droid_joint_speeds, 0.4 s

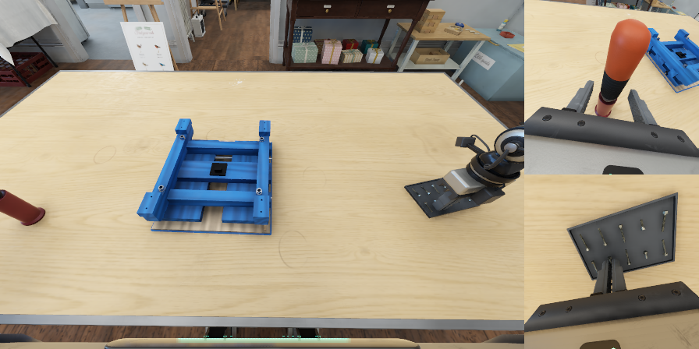R joints 32 80 -49 100 -101 76 7, 367 -447 15, 0 0 -100, 18 -98 0, 4. L joints 146 129 -123 83 -68 78 -71, 328 568 128, 75 -43 -50, -50 -87 0, 62. Torso joints 352. Base. Head 0 52. Camera 115 0 458, 61 0 -79, 0 -100 0

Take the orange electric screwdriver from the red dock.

[0.03, -0.03, 0.01, -0.01, -0.01, 0.04, 0.00, 0.94, 0.06, -0.03, -0.14, 0.01, 0.00, -0.11, 0.01, 0.43, 0.000, 0.000, 0.000, 0.000, 0.00, 0.00]
